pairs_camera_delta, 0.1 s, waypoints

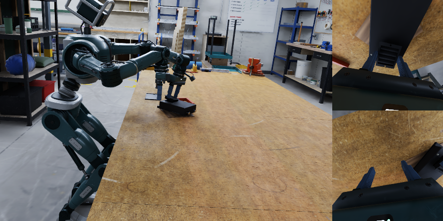R -33 -73 1468, -7 95 30, -1 -30 95, 74. L 35 -83 1692, -27 92 28, -61 7 -79, 54. Base. Camera 511, 6 -95 -30

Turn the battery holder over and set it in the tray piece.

R: position x=+0 y=+0 z=+0 rotation rx=+0.2 ry=+0.1 rz=+0.1 | L: position x=+1 y=+3 z=+1 rotation rx=+0.1 ry=+1.4 rz=-4.2 grip=-5 | base forward=+0 left=+0 turn_left=+0.0
